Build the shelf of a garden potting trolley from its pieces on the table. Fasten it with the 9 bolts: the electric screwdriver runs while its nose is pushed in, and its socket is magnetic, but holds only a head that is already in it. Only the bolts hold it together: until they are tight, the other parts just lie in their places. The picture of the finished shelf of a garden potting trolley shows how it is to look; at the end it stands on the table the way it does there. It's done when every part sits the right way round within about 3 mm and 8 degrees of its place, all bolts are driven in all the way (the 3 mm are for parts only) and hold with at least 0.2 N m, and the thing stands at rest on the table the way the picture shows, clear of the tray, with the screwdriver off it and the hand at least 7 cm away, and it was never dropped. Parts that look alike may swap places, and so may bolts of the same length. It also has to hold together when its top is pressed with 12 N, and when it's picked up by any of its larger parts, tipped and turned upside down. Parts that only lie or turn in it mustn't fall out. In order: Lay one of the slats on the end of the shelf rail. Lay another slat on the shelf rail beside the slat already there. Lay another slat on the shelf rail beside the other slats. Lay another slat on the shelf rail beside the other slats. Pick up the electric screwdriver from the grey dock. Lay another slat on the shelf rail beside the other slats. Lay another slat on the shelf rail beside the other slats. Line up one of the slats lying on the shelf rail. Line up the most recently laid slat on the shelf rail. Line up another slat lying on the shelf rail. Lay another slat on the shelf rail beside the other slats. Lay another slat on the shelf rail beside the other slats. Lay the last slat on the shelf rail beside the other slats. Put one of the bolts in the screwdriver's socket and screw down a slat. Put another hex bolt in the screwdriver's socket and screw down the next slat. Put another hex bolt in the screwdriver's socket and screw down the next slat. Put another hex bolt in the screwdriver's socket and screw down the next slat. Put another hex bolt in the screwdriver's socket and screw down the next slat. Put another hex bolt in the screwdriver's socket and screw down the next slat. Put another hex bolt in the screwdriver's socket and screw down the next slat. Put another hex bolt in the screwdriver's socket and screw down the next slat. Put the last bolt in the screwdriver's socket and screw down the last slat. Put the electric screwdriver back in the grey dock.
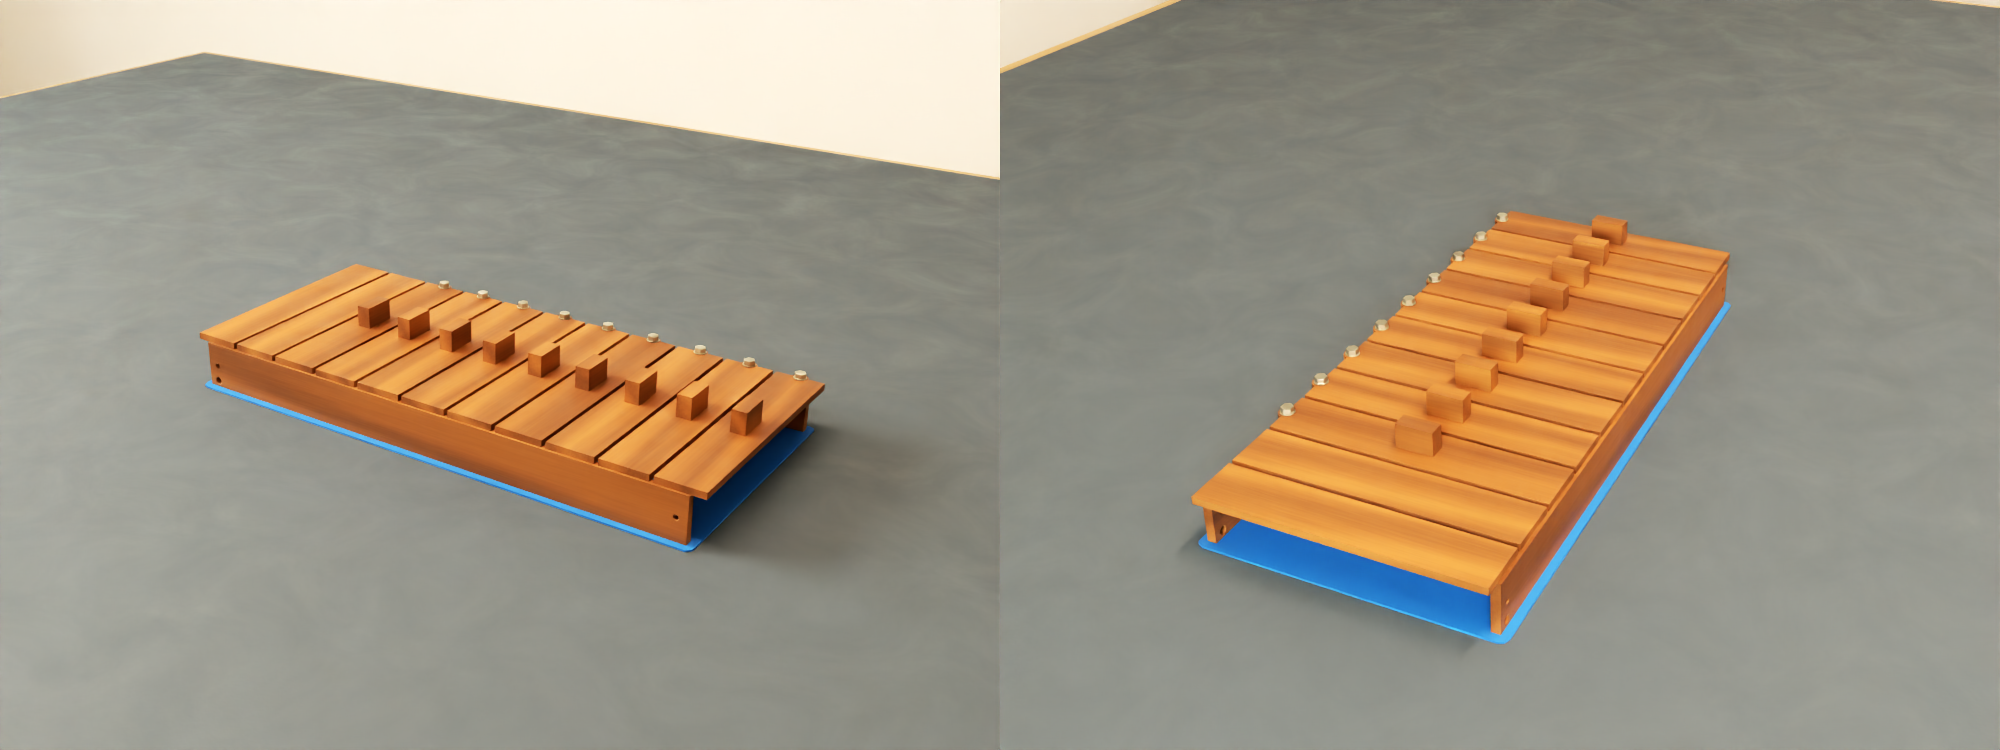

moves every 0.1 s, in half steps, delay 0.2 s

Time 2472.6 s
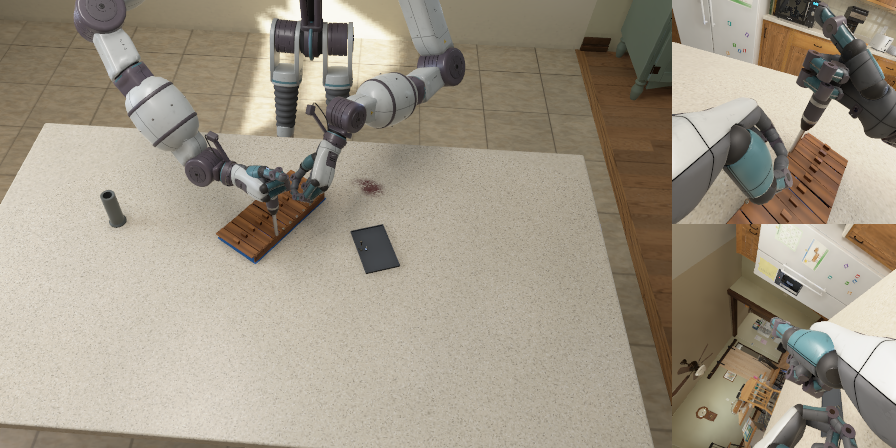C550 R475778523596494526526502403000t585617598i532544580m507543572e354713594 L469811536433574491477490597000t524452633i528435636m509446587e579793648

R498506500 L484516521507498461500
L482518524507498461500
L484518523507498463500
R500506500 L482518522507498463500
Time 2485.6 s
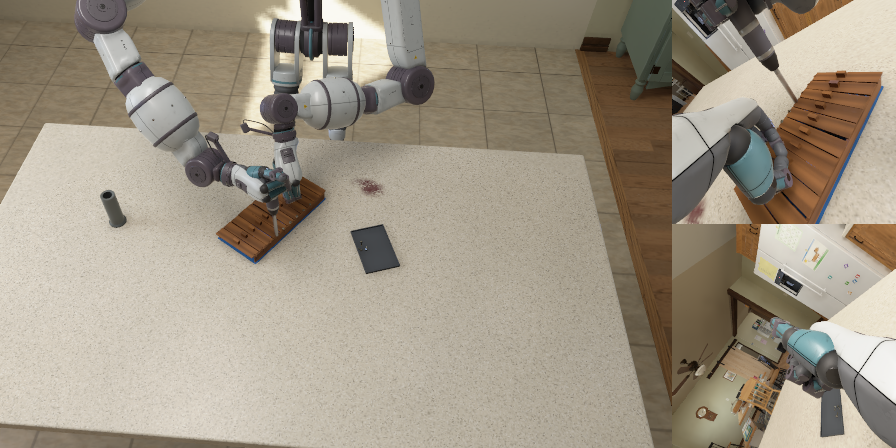C550 R475779523596494526526502403000t585617598i532544579m507542572e355713594 L465830550500600500467500594000t524452633i528436634m509446587e555795633

R500486498500500500500
R500476500
R500458500 L500500502
R500448500498500502500 L500490502e503496492
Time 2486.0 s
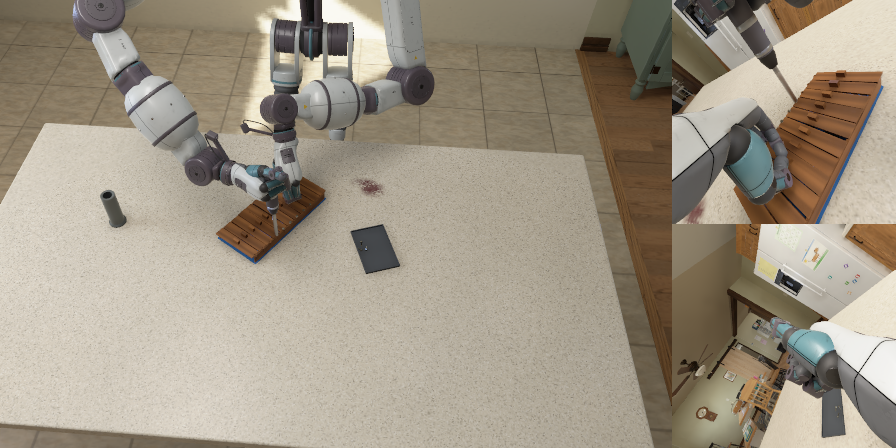C550 R475776523596493526526502403000t585617598i532544579m507542572e354713594 L465830550500600500467500594000t524452633i528436634m509446587e555796633

R498432496e482454504 L500470500500504500500t501500500i500498500m500500501
R493422493500502502500 L506456496500508500500t500503500i499494500m500500503
R493410491 L515468489502518500500t500505500i499492500
R491406489500504502500e475440514 L523490484502530500500t500505500i499493500m500500503
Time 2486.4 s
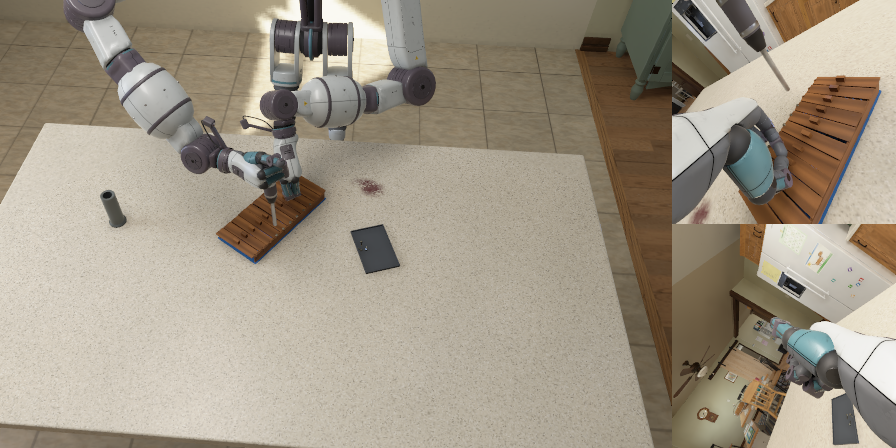C550 R475764522597494525525501403000t585617598i532544579m507542572e350706596 L464825550500600500469500595000t524452633i528434635m509446587e555795631

R489402487500504502500 L528502480500536500500m500500503
R489402487500504502500 L530502477500536500500
R489402487500504502500 L530502477500536502500m500500502
R489404487500504502500e481442518 L528504478500538502500e569464484
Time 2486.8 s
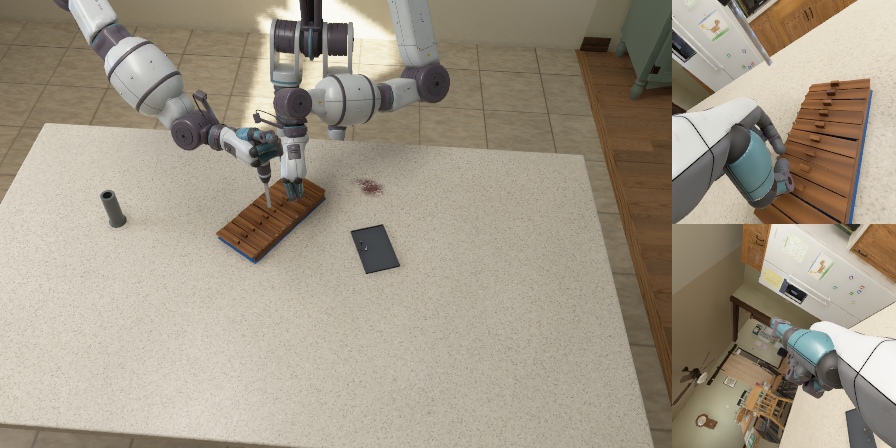C550 R472742519597494522522502403000t585617598i532544579m507542572e344693599 L470822546501600500491500600001t524457633i527426635m509446592e565790628

R491410487500504502500 L528504478500538502500
R493420489500504502500 L530504477502536502500
R493436491 L530504477502536502500
R495450492500502502500e495468508 L528502476500538502500
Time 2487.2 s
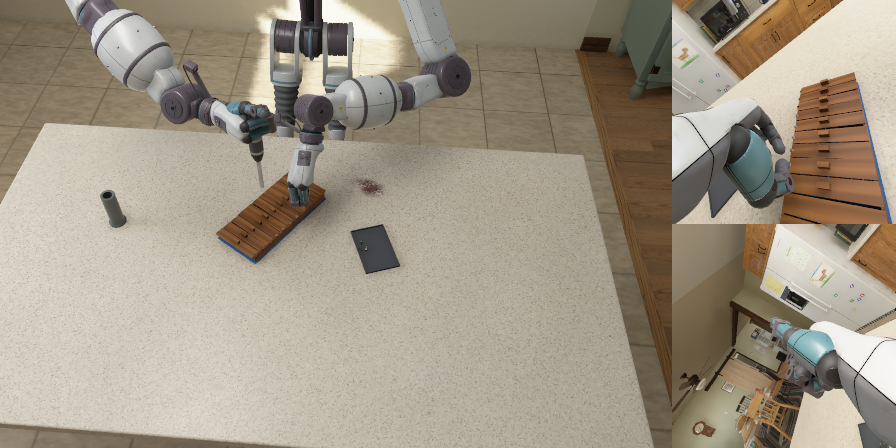C550 R470722516598494519519503402000t585617598i532544579m507542572e340682603 L475823541501600500519500598001t524457633i527426635m509446593e579783624

R498468496 L528504478500538502500
R500482498 L530502477500536502500
R500492500500502500500 L530502477502536502500
L528502478502538502500
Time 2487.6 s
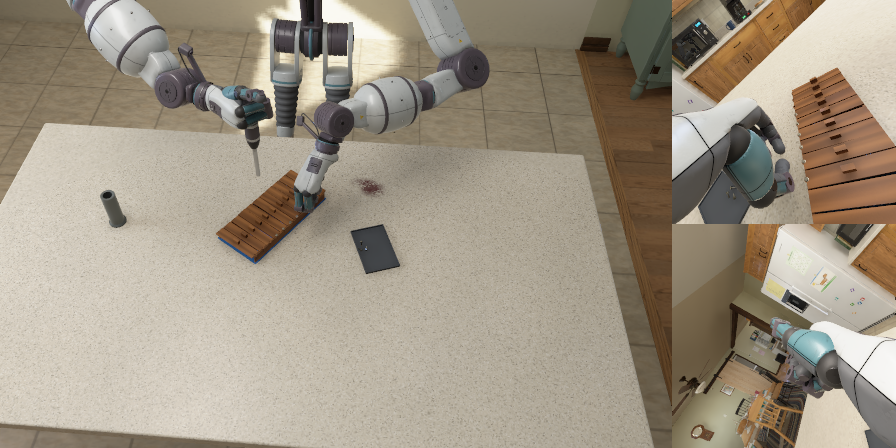C550 R470713515598494518518503402000t585617598i532544579m507542572e338675605 L482823536501600500545500589001t524457633i527426635m509446593e590775621

R498500500 L528504478502538502500
L530502475500536502500
L530502475500536502500e528452476
L530504477502536502500
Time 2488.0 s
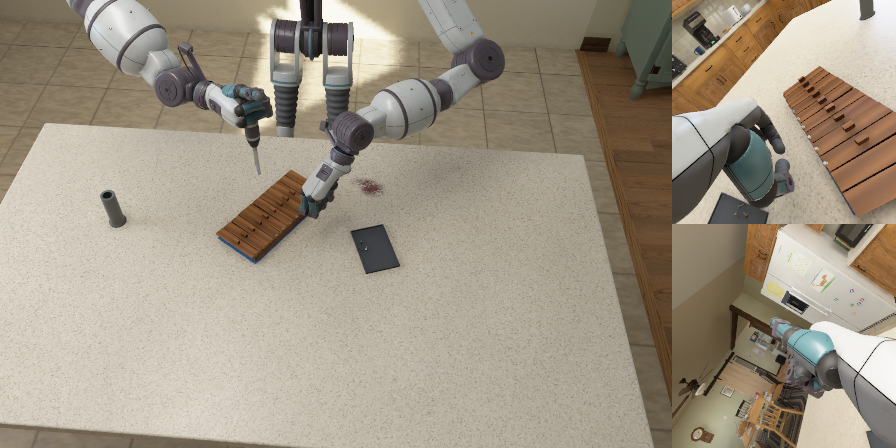C550 R470712515598494517517503402000t585617598i532544579m507543572e338676606 L488823531501600500568499573001t524457633i527426635m509446593e598765616

L530502477502536502500
L528504478502536502500
L528502478502536502500
L530502475502536502500
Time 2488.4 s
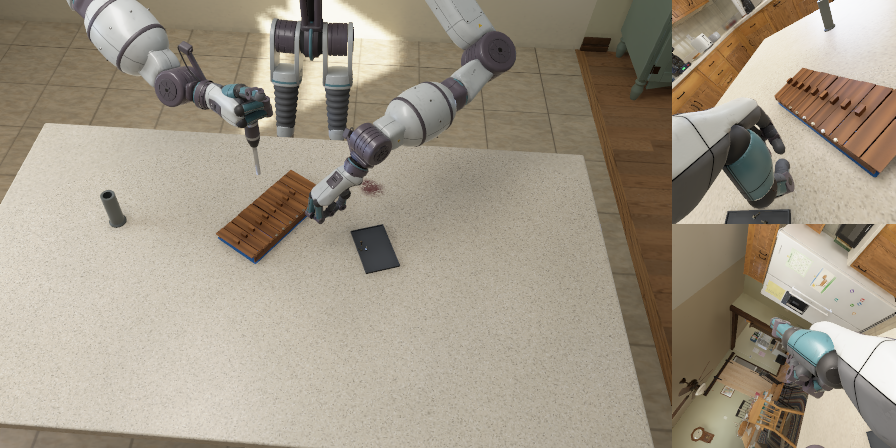C550 R470712515598494517517503402000t585617598i532544579m507542572e338676606 L494824526501600499585500552001t524457633i527426635m509446593e603756611

L530504477500536500500
L530502477500536500500
L528502478502536500500
L528500476502538500500
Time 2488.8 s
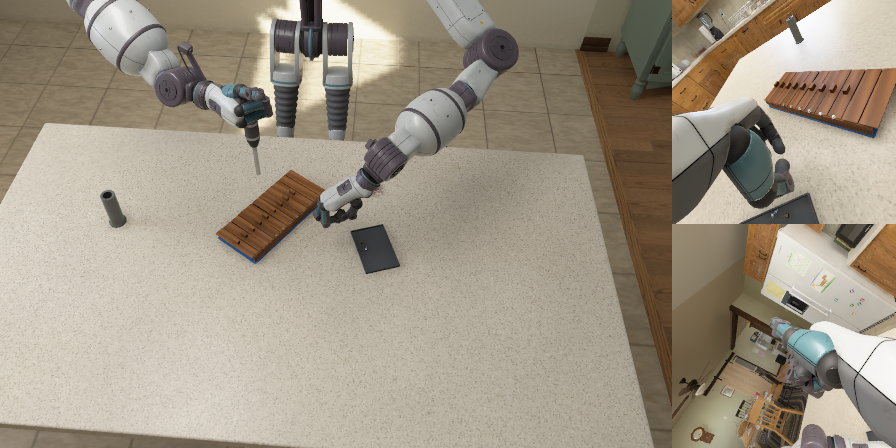C550 R470712515598494517517503402000t585617598i532544579m507543572e338676606 L500824521500600499596500527001t524457633i527426635m509446593e603751606

R500500500 L526502478502538500500
L528502478500536500500
L528504478500536498500
L528502478502536498500e469486465
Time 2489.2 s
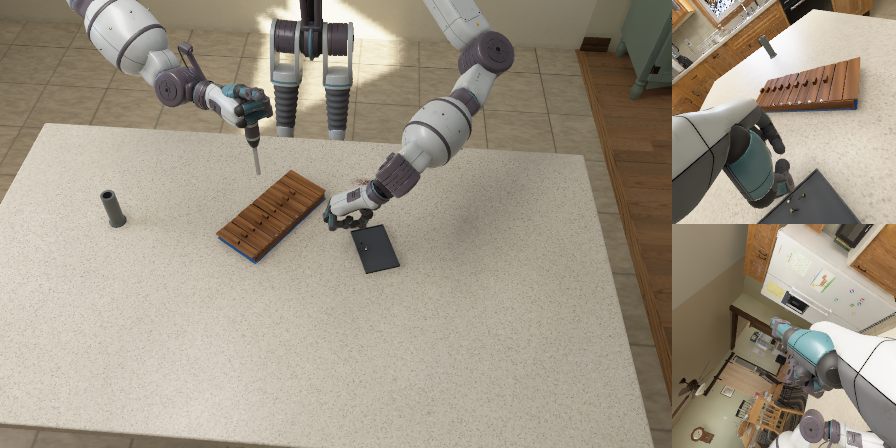C550 R470712515598494517517503402000t585617598i532544579m507543572e338676606 L506824516499600499600501499001t524457633i527426635m509446593e598750601

L528500476502536498500
L528502476500536498500
L526506478500534498500
L524506480500532498500
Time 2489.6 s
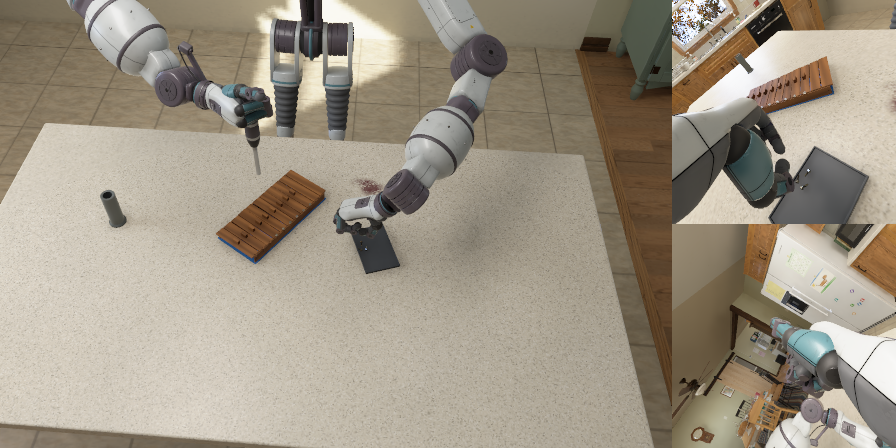C550 R470712515598494517517503402000t585617598i532544579m507543572e338676606 L512825511499600499596501472001t524457633i527426635m509446593e592748595

L521512484502526498500
L513520489502518498500
L506530496
L502534500500502498500
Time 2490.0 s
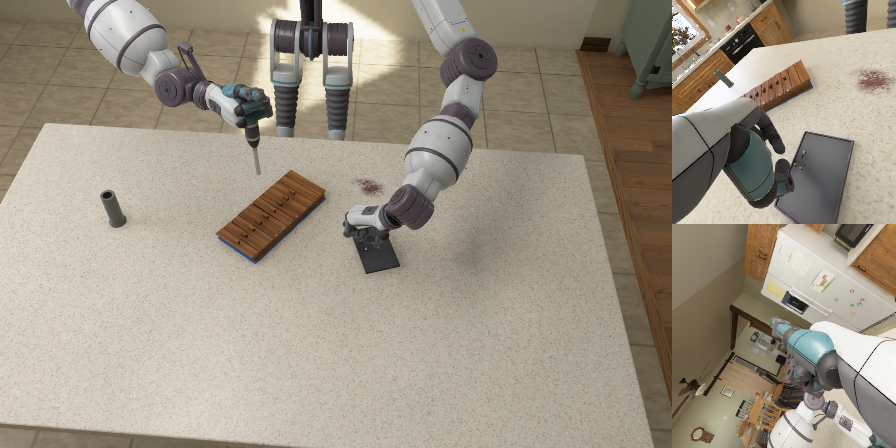C550 R470712515598494517517503402000t585617598i532544579m507543572e338676606 L517827507498600500588501452001t524457633i527426635m509446593e584747588

L500528500
L500518500
hold
L500504502
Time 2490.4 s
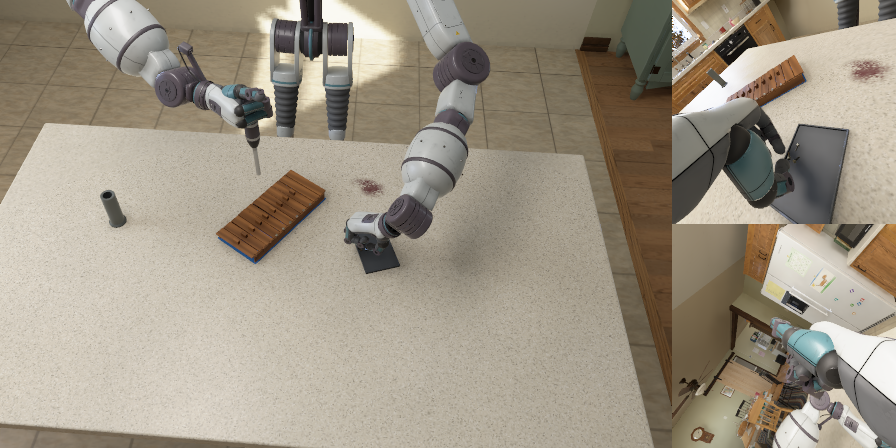C550 R470712515598494517517503402000t585617598i532544579m507543572e338676606 L517833506499600500586501450001t524457633i527426635m509446593e580749587

hold
hold
hold
hold
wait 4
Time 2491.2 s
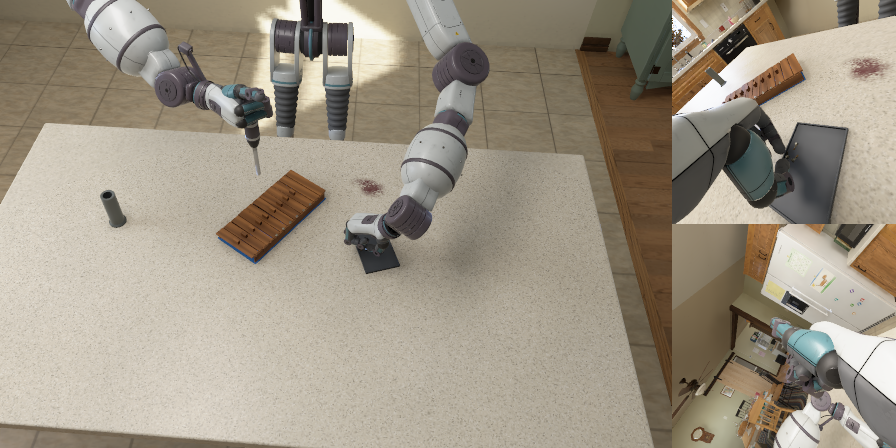C550 R470712515598494517517503402000t585617598i532544579m507543572e338676606 L518834507499600500586501450001t524457633i527426635m509446593e579749587

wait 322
Lt500502500i500498500
L502502502500496500500t500503500i500497500
L504504504500488500500
L507508507500478500500e530502520
L509510511500472500500
L509512511500474500500
L507514509498478502500
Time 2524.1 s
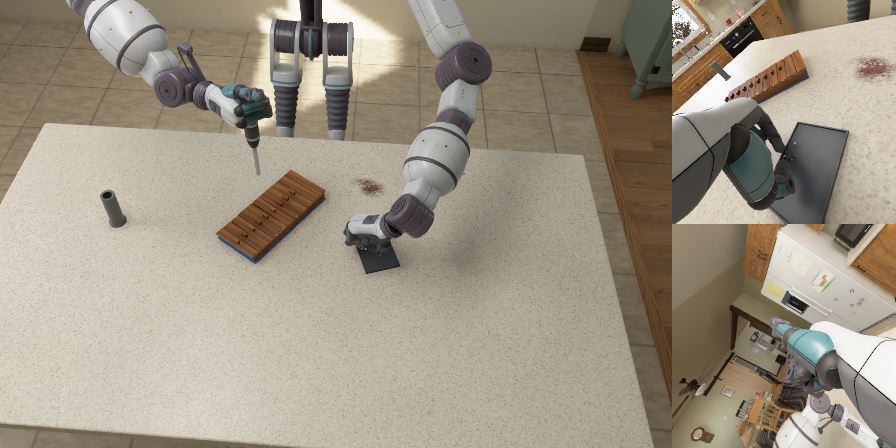C550 R469712515598494517517503402000t585617598i532544579m507543572e338676606 L518835507500600500591500458005t524460633i527423635m509446593e583749589

L502512504498488502500
L502510502500496500500
L498508500
L500508500
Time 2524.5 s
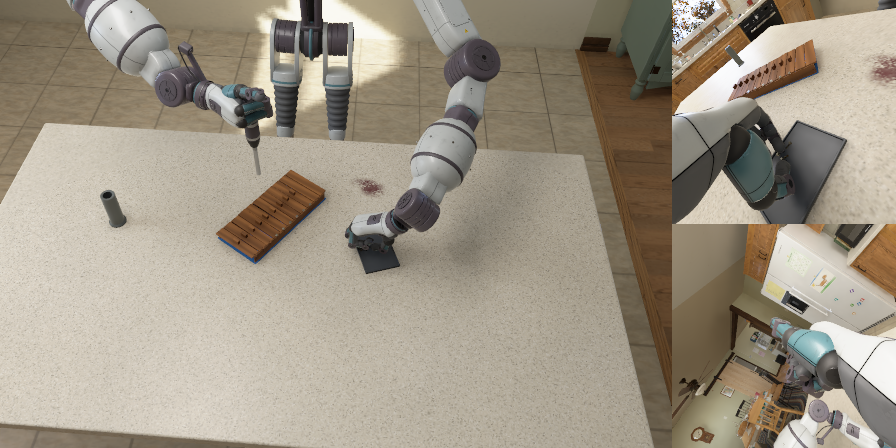C550 R470712515598494517517503402000t585617598i532544579m507543572e338676606 L520838509500600500596500472005t524460633i527423635m509446593e588751594

hold
hold
hold
hold
